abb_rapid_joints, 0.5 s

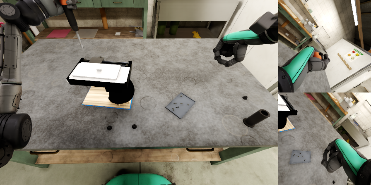R joints 58 81 -35 122 78 -72 24, 473 -287 281, 0 0 -100, 97 26 0, 0, tips 17 42 105, 19 50 106, 7 44 65, -10 42 57, -21 41 52. L joints 52 25 -3 81 91 -49 40, 673 198 446, 18 -98 10, -98 -19 -9, 0, tips 36 -65 102, 20 -36 71, 6 -35 71, -9 -31 66, -21 -31 61. Torso joints 243. Base. Camera 137 2 531, 64 -1 -77, -1 -100 0
T_ROB_R: MoveAbsJ [58.1,80.5,-35.3,122.2,78.2,-72.4,24.2], vmax, fine, tool0;
T_ROB_R: g_MoveTo 0.0;
T_ROB_R: Set_thumb [17.4,41.6,105.1];
T_ROB_R: Set_index [19.5,50.3,106.3];
T_ROB_R: Set_middle [6.8,44.2,64.7];
T_ROB_R: Set_ring [-10.2,42.4,57.0];
T_ROB_R: Set_little [-21.2,41.1,52.2];
T_ROB_L: MoveAbsJ [52.2,25.0,-2.6,80.8,90.6,-49.0,40.4], vmax, fine, tool0;
T_ROB_L: g_MoveTo 0.0;
T_ROB_L: Set_thumb [36.0,-64.8,102.3];
T_ROB_L: Set_index [19.8,-36.0,71.3];
T_ROB_L: Set_middle [5.9,-35.1,70.6];
T_ROB_L: Set_ring [-8.8,-31.5,66.2];
T_ROB_L: Set_little [-21.2,-30.7,61.3];
Set_torso [243.3];
Set_base [0.0,0.0,0.0];

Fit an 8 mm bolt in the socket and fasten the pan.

T_ROB_R: MoveAbsJ [58.2,80.3,-35.3,122.3,78.0,-72.6,24.4], vmax, fine, tool0;
T_ROB_R: Set_thumb [17.8,43.9,103.8];
T_ROB_R: Set_index [19.9,49.5,106.1];
T_ROB_R: Set_middle [6.8,43.7,65.1];
T_ROB_R: Set_ring [-10.5,41.7,57.9];
T_ROB_R: Set_little [-21.1,41.0,52.3];
T_ROB_L: MoveAbsJ [52.3,25.3,-2.6,80.7,90.6,-49.2,40.4], vmax, fine, tool0;
T_ROB_L: Set_thumb [34.4,-74.5,95.6];
T_ROB_L: Set_index [20.7,-44.6,51.8];
T_ROB_L: Set_middle [6.4,-41.1,53.6];
T_ROB_L: Set_ring [-8.8,-42.5,46.2];
T_ROB_L: Set_little [-22.3,-39.9,50.6];
Set_base [1.9,9.2,0.0];
